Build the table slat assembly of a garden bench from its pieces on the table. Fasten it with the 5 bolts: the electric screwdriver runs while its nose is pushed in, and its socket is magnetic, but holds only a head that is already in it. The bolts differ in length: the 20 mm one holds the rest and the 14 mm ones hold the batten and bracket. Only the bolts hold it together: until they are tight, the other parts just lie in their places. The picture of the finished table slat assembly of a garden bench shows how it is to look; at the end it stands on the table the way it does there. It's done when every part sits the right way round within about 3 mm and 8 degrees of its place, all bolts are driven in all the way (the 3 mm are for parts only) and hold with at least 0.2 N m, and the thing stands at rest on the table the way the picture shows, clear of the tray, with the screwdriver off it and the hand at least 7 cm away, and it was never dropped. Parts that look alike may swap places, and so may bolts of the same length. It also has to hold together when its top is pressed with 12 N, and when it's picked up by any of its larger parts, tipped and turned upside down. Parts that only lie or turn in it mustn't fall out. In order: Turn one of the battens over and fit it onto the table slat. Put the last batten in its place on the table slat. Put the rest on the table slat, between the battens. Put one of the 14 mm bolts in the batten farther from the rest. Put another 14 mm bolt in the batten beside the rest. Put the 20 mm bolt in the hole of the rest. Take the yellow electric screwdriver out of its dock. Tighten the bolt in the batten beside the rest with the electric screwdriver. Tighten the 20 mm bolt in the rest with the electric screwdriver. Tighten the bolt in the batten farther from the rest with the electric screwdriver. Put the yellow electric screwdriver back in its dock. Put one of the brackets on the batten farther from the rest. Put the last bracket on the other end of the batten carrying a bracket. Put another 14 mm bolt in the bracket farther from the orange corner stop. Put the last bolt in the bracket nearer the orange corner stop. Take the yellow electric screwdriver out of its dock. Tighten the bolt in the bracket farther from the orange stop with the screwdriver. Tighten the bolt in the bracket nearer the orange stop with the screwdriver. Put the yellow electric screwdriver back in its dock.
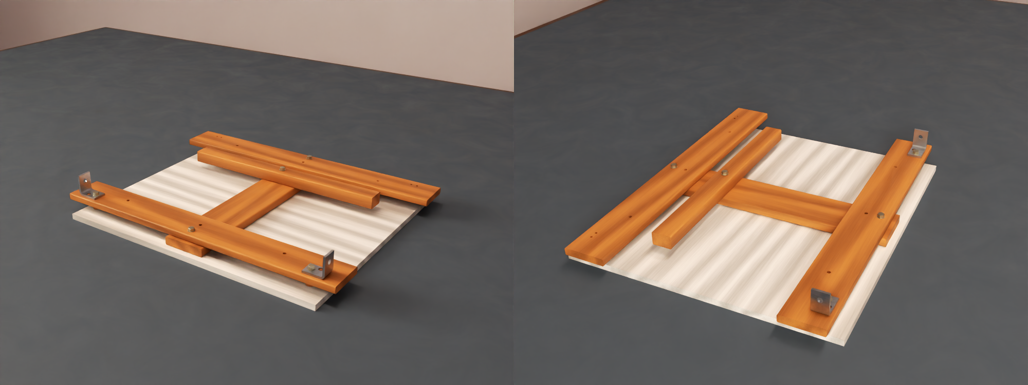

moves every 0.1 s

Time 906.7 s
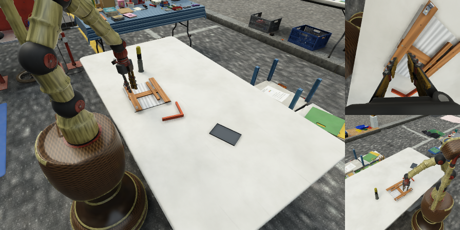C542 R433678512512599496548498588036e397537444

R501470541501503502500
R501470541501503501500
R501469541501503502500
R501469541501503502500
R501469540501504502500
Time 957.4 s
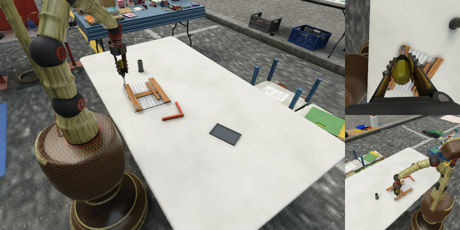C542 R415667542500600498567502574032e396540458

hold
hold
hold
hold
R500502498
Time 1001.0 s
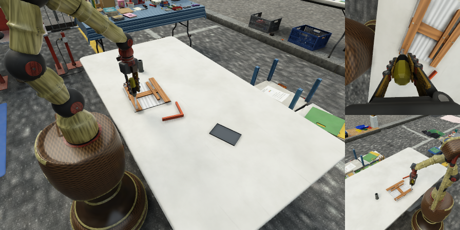C542 R442665485502600498564500577032e391530421

hold
hold
R500499499
hold
hold
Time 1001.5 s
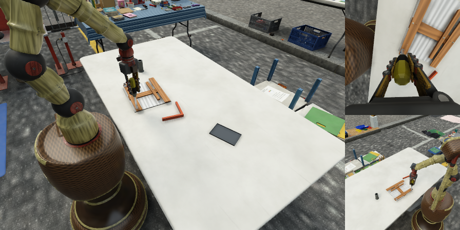C542 R442665485502600498564501577032e391530422

hold
R500499499500500500500
hold
hold
hold
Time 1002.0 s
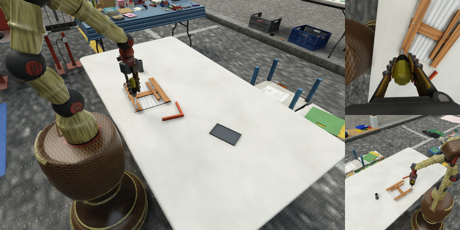C542 R442665485501600498564501577032e391530422

hold
hold
hold
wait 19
R499497499
R499496499
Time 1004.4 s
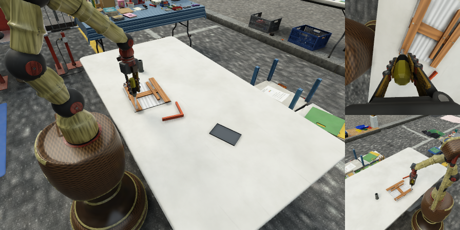C542 R442665485501600498564501577032e391530422

R500493499
R501490498
R502487497
R503487495
R504489495
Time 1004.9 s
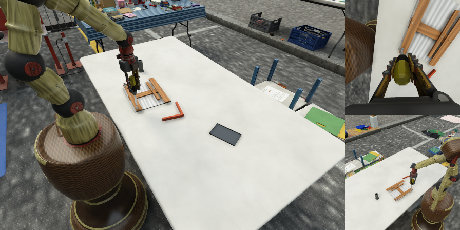C542 R443661484502600498564501577032e389529419

R504492495
hold
hold
R499497499
hold
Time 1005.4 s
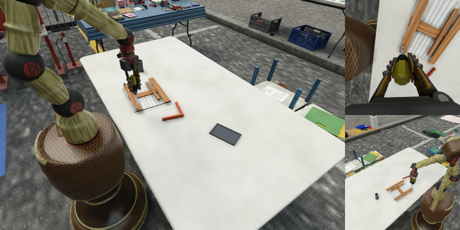C542 R444660483502600498564501577032e389529419

hold
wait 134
R500498499
R499499499
R498500500
R497502501
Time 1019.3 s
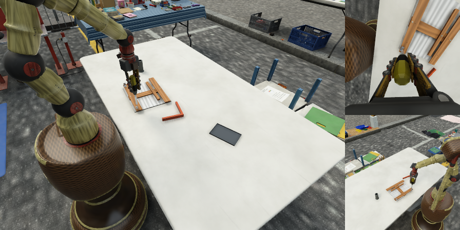C542 R443660484502600498564501577032e389529419

R497502501
R497503500
R497502500
R497503500
R498503500
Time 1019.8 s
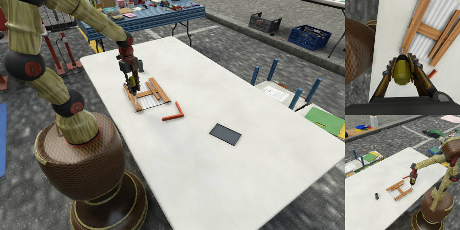C542 R442663484502600498564501577032e390530420

R499503499
R500502499
R500501499
R499500499
hold
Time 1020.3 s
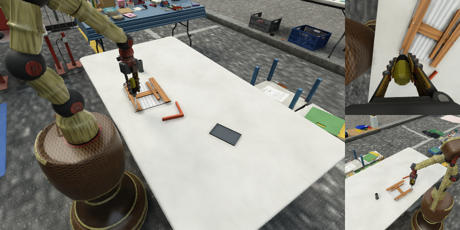C542 R442665485502600498564501577032e391530422

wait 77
R500498499
hold
R500499499
hold
R500499499
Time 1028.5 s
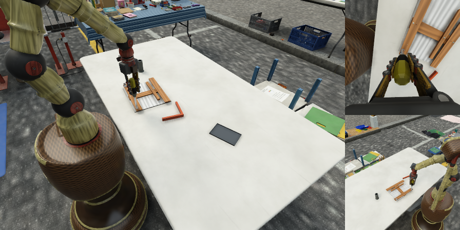C542 R442665485502600497564501577032e391530422

hold
hold
hold
R500498499
hold
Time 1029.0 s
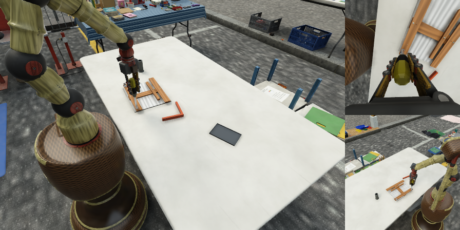C542 R442665485501600497564501577032e391530422

hold
hold
hold
hold
hold
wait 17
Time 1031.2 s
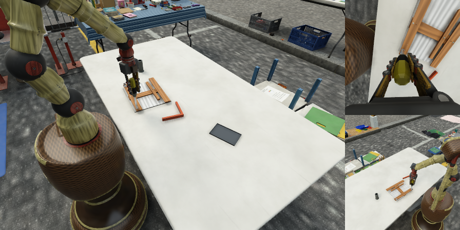C542 R442665485502600497564501577032e391530422

hold
hold
hold
hold
R500497499
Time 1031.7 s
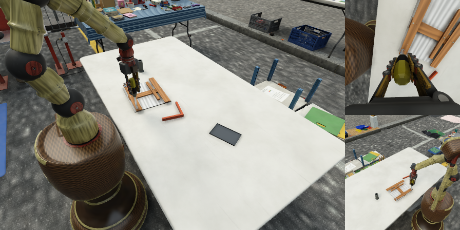C542 R442665485502600497564501577032e391530422

R500495499
R500492499
R500489498
R502487496
R504487495
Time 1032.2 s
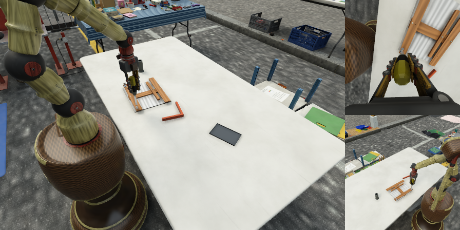C542 R443661484502600498564501577032e390530420

R504489495
R503492497
hold
hold
hold
hold
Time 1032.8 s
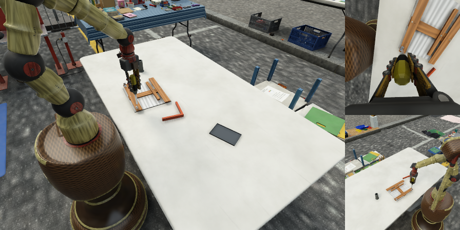C542 R444659483502600498564501577032e389529419

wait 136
R499498499
R499500499
R498501499
R498502500
R497501500
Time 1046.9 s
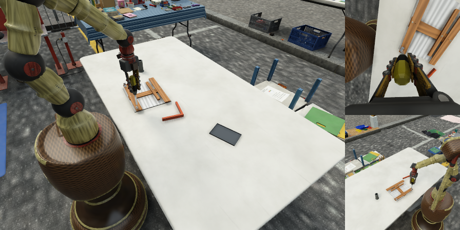C542 R443661484502600498564501577032e389529419

R497502500
R497502500
R498502500
R498502500
R498502499
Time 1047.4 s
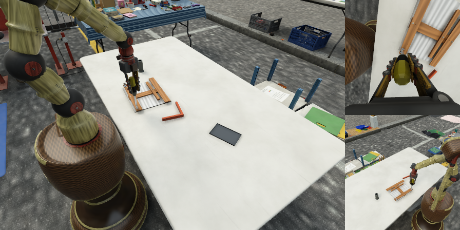C542 R442663484502600498564501577032e390530420

R499502499
R499502499
R500501499
hold
hold
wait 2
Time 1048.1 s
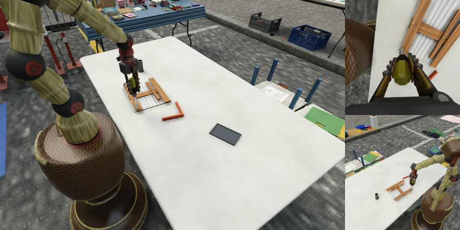C542 R442665485502600498564501577032e391530421

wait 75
R499498499
hold
hold
hold
hold
hold
hold
hold
hold
hold
hold
hold
hold
hold
R500498499
hold
R500499499
hold
hold
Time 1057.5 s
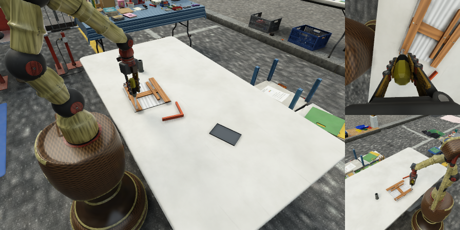C542 R442665485502600497564501577032e391530422

R500498499
R500499498
hold
hold
R500498499
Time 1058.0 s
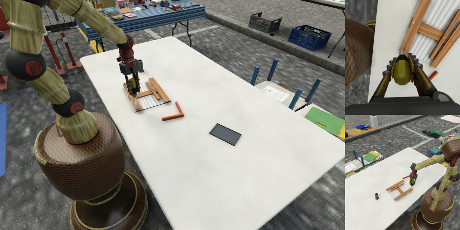C542 R442666485501600498564501577032e391530422

hold
hold
hold
hold
hold
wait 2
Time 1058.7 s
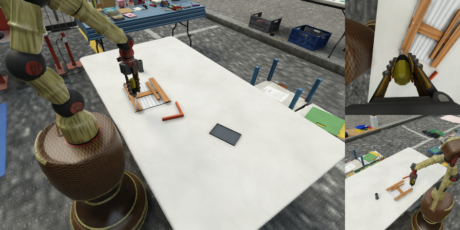C542 R442666485501600498564501577032e391530422

hold
hold
hold
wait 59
R499500499
R499501499
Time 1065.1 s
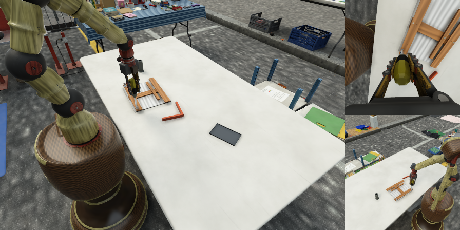C542 R442666485501600498564501577032e391530422

R500502499
hold
hold
R500501498
R499502498
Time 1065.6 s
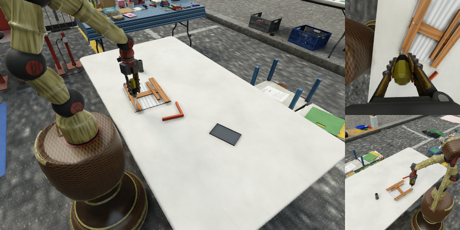C542 R442666485501600497564501577032e392530423

hold
hold
hold
hold
R500502499
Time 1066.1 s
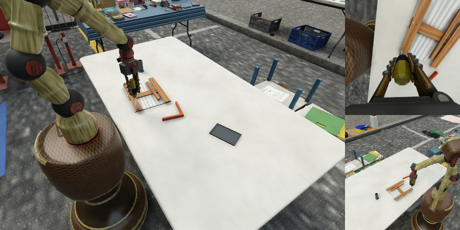C542 R442666485502600498564501577032e392530423

hold
hold
hold
hold
R500502498
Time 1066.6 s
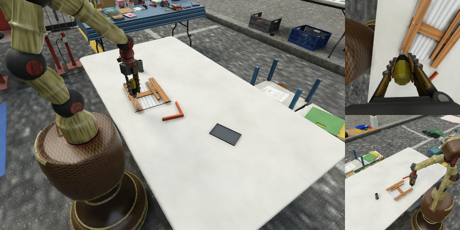C542 R442667485501600497564501577032e392530423

hold
hold
hold
hold
hold
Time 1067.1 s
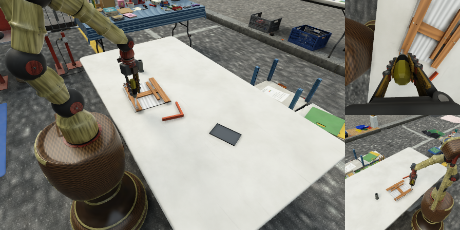C542 R442667485501600498564501577032e392530423

hold
hold
hold
hold
hold
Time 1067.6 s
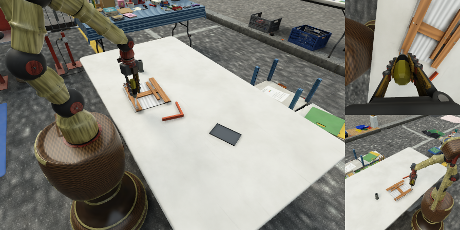C542 R442667485501600498564501577032e392530423

hold
hold
hold
hold
R499502499
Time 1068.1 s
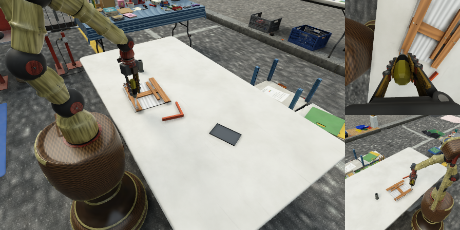C542 R442667485501600498564501577032e392531423

hold
R499502498500500500500
hold
hold
hold
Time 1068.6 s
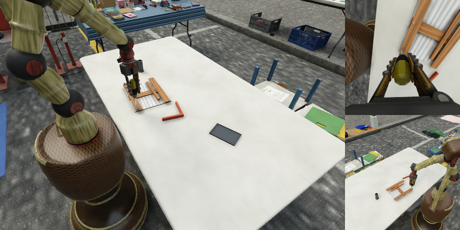C542 R442667485501600498564501577032e392531423

hold
R500502498
hold
hold
R499502498
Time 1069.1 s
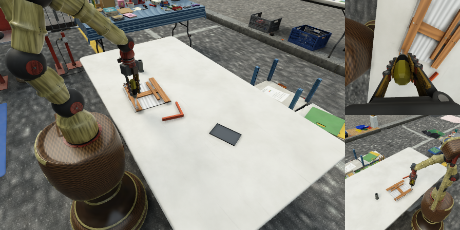C542 R442667485501600498564501577032e393531424

hold
hold
hold
R499502498
hold
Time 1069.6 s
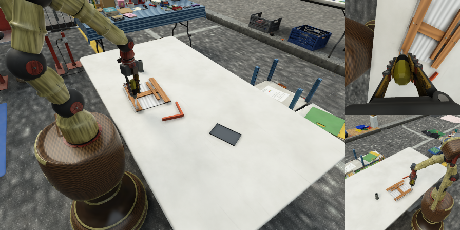C542 R442668485501600498564501577032e393531424

hold
R499502498
hold
hold
R500502498
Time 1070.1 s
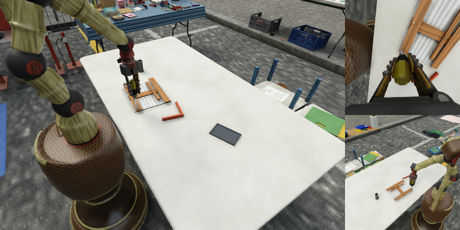C542 R442668485501600498564501577032e393531424

hold
R499502498
hold
R499502498
hold
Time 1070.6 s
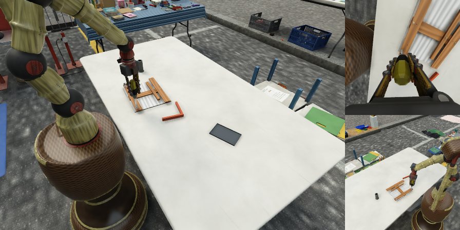C542 R442668485501600497564501577032e393531424

hold
hold
R499503498
hold
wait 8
R499500498
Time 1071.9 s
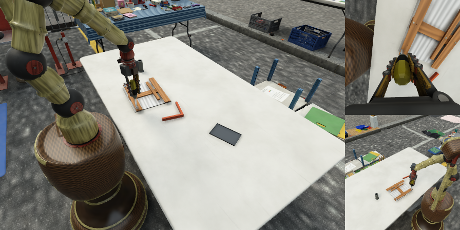C542 R442668485501600497564501577032e393531424

R499499499
R499498501498500500500
R500497504496500500500
R500498508492500500500
R500499511489500500500
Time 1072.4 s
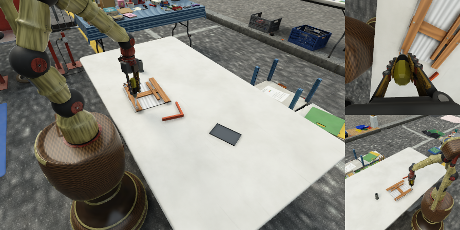C542 R442667488501599488564509576032e395531428

R499500513488499500500
R499501513488499500500
R498502513489500499500
R499502513489500499500
R499503513489501500500
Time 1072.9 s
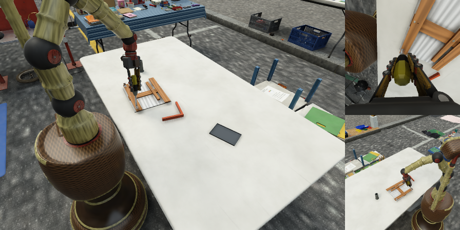C542 R442669495503593463564527572032e403536447

R499502512490501500500
R499499508494501500500
R499494503498500500500
R500491499
R500491498
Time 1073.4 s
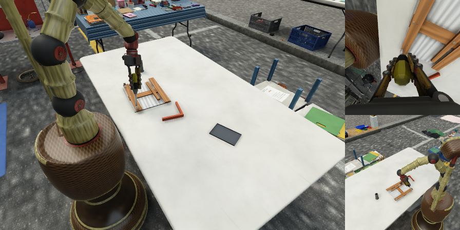C542 R442668499503590456564532569032e405539456

R500494499
hold
hold
hold
R499497498
hold
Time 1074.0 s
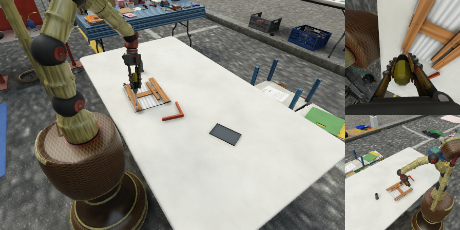C542 R442667499502589455564533569032e405539455

hold
hold
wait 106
R500497500
R499496505501500500500
R499494512502500500500
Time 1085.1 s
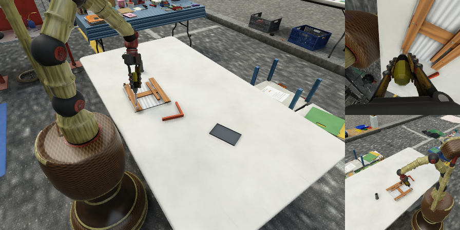C542 R441667500502590456564532569032e405539456

R497491524503499500500
R496488536504499500500
R496487545505499500500
R496486547506499501500
R497486547507499501500
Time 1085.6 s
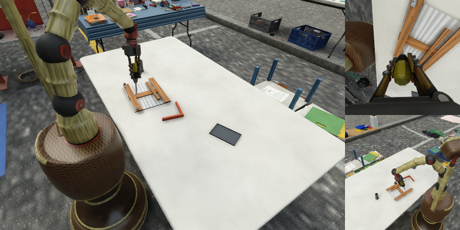C542 R439661521503593463563527573032e405541463

R497486547507499501500
R497486547507499500500
R496486548507499500500
R497486548507499500500
R497486548507499500500
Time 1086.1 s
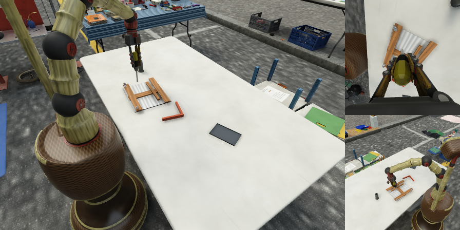C542 R438655547503596474561519577032e405545472

R498486548507499501500
R497486547507499501500
R497487548507500500500
R497487548507500500500
R497487548507499500500
